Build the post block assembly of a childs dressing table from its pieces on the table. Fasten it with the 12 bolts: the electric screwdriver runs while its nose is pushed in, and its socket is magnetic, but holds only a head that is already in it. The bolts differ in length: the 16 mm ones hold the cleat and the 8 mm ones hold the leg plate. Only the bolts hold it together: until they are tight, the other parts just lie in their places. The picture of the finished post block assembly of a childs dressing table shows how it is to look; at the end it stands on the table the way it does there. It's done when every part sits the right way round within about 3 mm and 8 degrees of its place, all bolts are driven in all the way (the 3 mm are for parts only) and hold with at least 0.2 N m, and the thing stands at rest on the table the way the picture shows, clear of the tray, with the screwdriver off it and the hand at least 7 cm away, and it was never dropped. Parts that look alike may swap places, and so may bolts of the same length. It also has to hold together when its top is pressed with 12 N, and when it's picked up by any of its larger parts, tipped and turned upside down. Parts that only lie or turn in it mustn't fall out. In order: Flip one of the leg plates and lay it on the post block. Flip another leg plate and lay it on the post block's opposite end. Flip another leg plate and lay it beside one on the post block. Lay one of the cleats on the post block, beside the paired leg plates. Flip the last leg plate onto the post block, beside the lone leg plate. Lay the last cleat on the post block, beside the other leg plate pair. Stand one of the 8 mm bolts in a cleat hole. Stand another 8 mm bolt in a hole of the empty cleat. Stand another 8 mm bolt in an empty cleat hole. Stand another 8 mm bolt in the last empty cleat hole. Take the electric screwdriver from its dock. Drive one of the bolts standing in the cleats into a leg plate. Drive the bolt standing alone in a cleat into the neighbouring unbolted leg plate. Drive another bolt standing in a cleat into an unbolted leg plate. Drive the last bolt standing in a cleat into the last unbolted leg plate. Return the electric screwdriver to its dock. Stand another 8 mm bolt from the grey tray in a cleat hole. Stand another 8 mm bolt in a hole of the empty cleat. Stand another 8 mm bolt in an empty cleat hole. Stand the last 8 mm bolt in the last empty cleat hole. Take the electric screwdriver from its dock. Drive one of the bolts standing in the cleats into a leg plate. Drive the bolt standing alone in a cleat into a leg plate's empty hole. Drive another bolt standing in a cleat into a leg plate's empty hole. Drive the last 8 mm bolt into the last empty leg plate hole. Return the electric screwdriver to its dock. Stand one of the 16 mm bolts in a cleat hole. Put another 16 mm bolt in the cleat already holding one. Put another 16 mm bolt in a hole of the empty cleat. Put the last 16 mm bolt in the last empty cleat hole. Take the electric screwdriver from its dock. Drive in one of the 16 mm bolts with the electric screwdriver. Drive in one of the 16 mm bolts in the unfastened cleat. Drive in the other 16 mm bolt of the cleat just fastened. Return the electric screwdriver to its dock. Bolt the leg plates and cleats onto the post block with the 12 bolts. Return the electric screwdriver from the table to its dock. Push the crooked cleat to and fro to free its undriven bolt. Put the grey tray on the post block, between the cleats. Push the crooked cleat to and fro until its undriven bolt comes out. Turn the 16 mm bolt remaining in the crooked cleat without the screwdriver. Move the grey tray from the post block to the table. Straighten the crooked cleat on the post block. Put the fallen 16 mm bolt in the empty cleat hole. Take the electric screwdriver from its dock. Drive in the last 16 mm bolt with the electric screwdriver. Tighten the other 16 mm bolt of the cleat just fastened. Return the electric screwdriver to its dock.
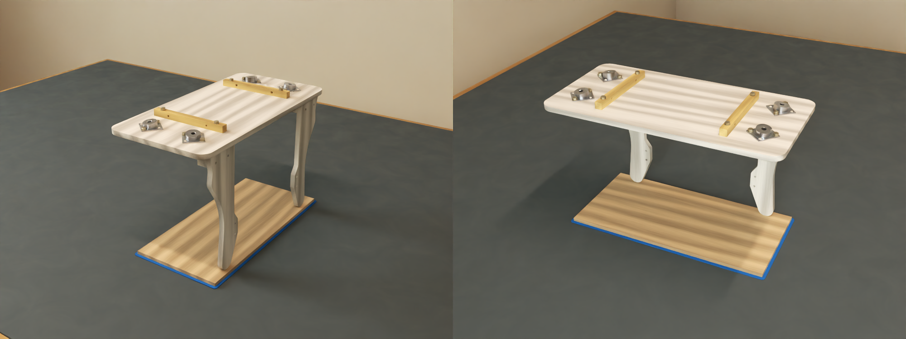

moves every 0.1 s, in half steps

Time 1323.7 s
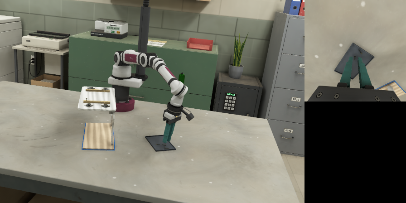C519 R529659590489599509435499424016

hold
hold
hold
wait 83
R500500500498500501495
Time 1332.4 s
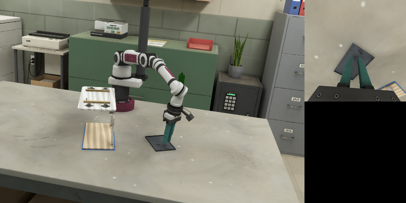C519 R529660590489599509435499424016

R500502500
R500506500
R501514502
R501518502
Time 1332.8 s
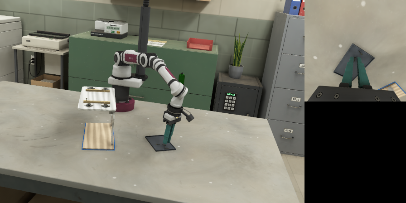C519 R530661590489599508435499424011

R500518500
R500518500
R500514500
R500508500
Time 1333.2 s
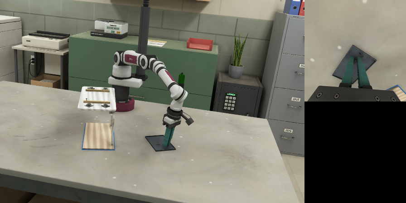C519 R530665590489599508435499424011

hold
R499502498500500500489
hold
hold
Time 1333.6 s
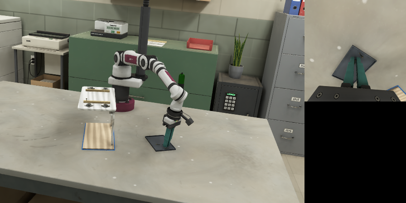C519 R530665590489599508435499424006

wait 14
R500500500
R500496500
R498488501502500499500
R490474507506500498500
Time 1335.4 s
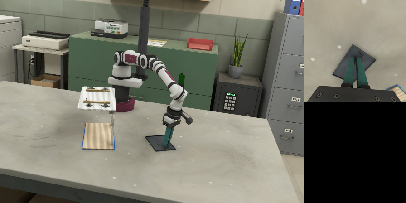C519 R529663590489599509435500424006

R480464513510498497500
R465454523516494495500
R452446533523492491500
R441444538527492483500
